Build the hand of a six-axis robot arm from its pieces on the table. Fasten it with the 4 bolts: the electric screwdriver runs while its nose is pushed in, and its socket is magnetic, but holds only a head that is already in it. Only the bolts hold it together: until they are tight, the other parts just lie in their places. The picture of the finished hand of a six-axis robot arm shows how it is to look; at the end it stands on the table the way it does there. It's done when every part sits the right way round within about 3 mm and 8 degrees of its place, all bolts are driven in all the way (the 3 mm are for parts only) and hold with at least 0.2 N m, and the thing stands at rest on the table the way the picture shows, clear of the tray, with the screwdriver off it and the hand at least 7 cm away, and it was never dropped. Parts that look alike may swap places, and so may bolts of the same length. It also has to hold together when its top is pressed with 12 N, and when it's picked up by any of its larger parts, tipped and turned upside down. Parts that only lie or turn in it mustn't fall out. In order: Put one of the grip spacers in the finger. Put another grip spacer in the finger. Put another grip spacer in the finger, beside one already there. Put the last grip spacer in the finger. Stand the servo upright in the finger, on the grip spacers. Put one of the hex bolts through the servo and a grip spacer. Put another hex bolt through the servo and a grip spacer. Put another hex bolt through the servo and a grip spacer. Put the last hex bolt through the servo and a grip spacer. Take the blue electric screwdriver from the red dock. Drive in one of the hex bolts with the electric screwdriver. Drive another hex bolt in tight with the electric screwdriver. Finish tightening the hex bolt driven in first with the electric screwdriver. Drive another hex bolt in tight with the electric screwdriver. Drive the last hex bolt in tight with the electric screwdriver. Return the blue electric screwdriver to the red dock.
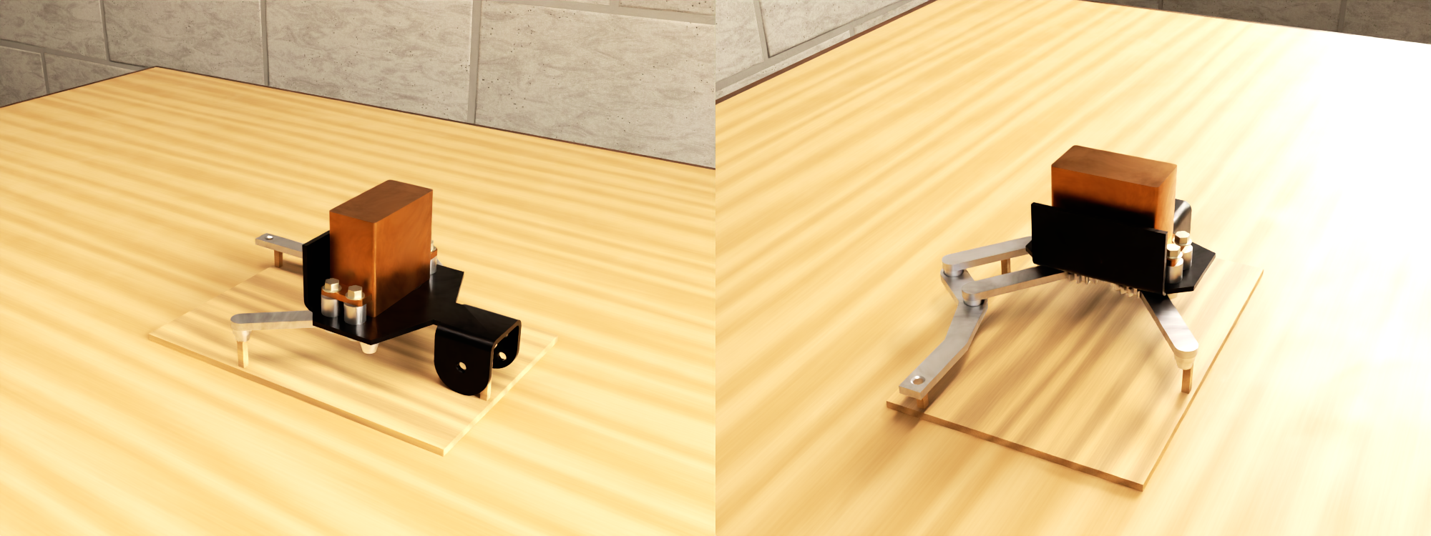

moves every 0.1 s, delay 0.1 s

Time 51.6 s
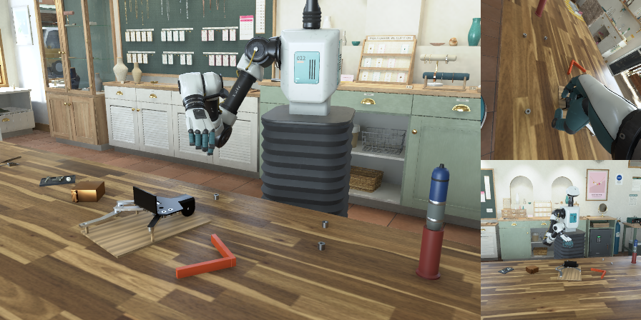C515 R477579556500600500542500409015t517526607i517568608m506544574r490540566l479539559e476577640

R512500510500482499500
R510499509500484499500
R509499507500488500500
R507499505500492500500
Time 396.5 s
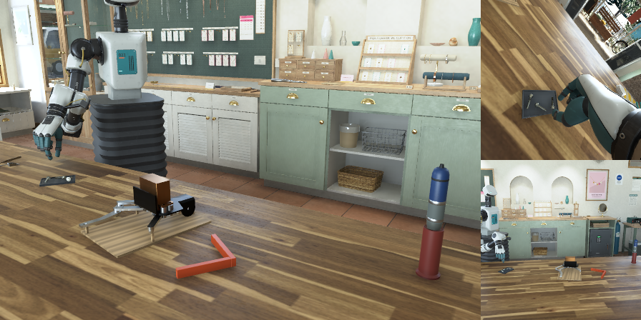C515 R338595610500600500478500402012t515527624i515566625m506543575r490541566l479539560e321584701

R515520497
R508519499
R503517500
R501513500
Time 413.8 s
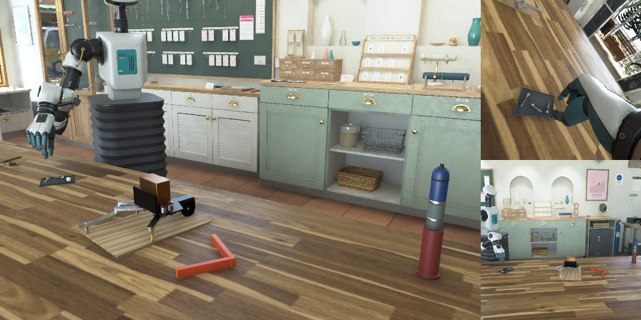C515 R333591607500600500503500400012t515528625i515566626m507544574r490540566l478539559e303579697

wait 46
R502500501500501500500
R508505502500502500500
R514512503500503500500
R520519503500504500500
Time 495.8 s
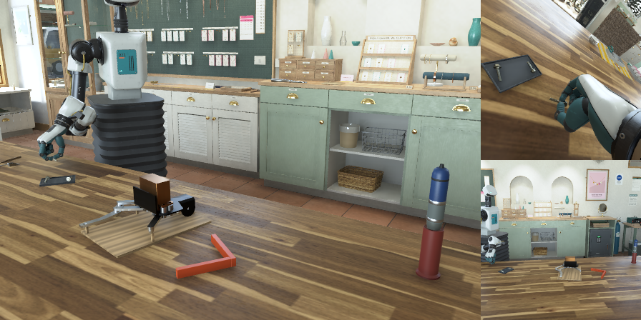C515 R325605634501600495435497424000t518540605i519555607m507545563r490543556l478541551e315589725

R512492491502483510500
R512492491501483509500
R512493491501482509500
R512493491502482509500
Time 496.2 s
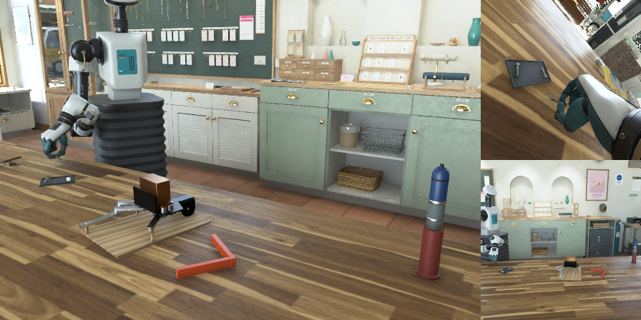C515 R329602630488599496457491410000t518540605i519555607m507545563r490543556l478541551e322589723

R512492491502483509500
R512492492502483509500i501495497
R512492492501483509500t500504498
R512493492502482509500
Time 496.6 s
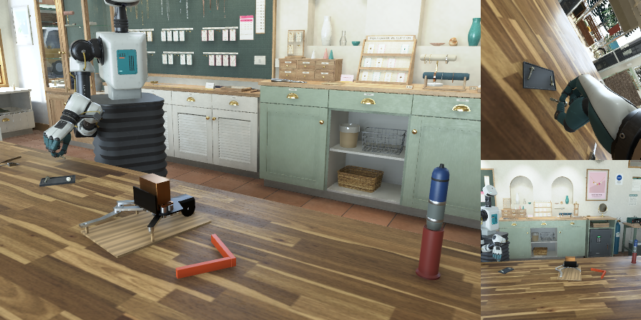C515 R333599626476597495483490402000t518540605i519555607m507545563r490543556l478541551e327589720

R512492491502482509500
R511492491502483509500
R512492492501483509500
R513492492502482509500
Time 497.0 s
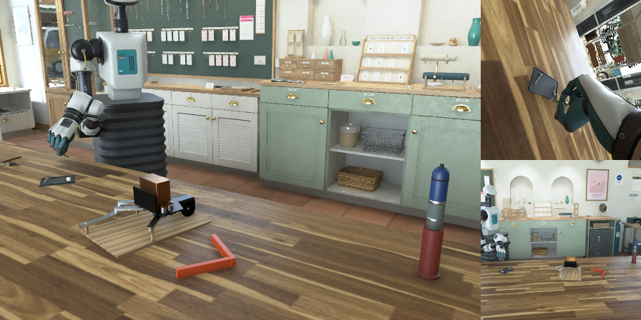C515 R337597622465593490509493401000t518540605i519555607m507545563r490543556l478541551e331589717

R512492492502482509500
R511492492502483509500
R512493492502483509500
R513493491502482509500
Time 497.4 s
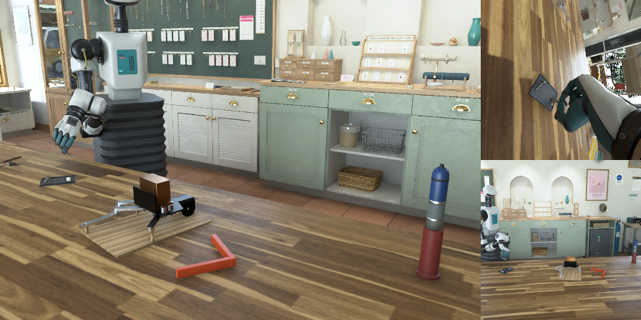C515 R342594618456588483535499406000t518540605i519555607m507545563r490543556l478541551e335588714

R512493492502482509500
R510493493501483508500
R509493494500483508500
R509492494499483508500
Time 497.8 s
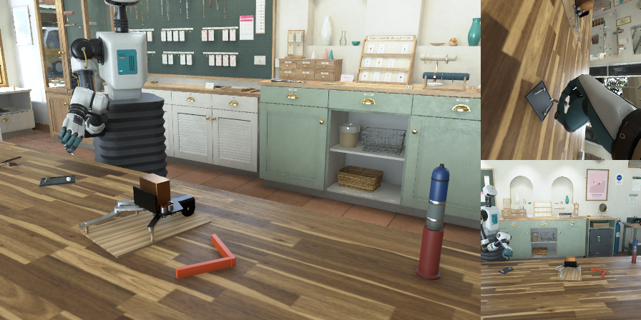C515 R347591614451583473557507418000t518540605i519555607m507545563r490543556l478541551e338587710

R510492495497483506500
R510493495494483504500
R509493494492483503500
R508492494491483502500
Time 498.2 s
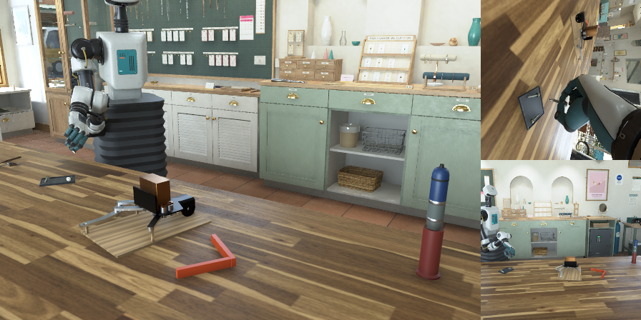C515 R351589610453576456575509435000t518540605i519555607m507545563r490543556l478541551e337587711

R509492493490482501500
R509493494490482501500
R508493494491482501500
R507493494491482501500
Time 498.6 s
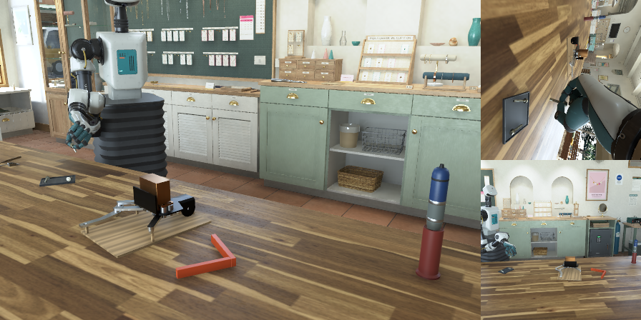C515 R355586606465568435589503455000t518540605i519555607m507545563r490543556l478541551e329588712

R508494493490483501500
R509494492490483502500
R509494492491483502500
R509493491491482501500
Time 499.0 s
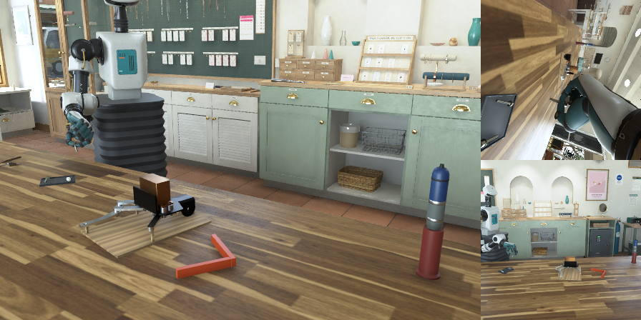C515 R359583602482557420598501479000t518540605i519555607m507545563r490543556l478541551e319587710

R509494491491482501500
R508494492490482501500
R508492492490482501500
R507492492491482502500
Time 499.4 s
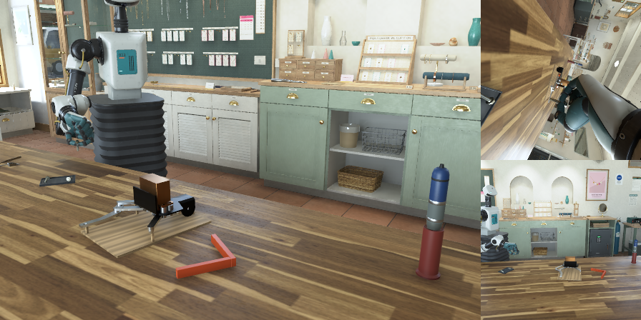C515 R363581598503545411600502504000t518540605i519555607m507545563r490543556l478541551e308584705

R508492491491483502500
R508493491491483501500
R509493491490482501500
R509492491490482502500
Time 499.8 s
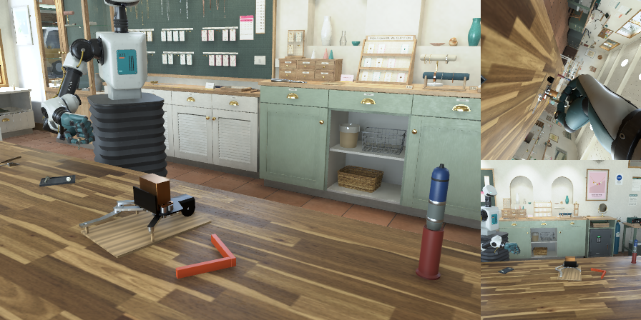C515 R367578593525534409596507529000t518540605i519555607m507545563r490543556l478541551e300578697

R509492492491482502500
R509493492491482502500
R508494492492484501500
R506494493493486501500
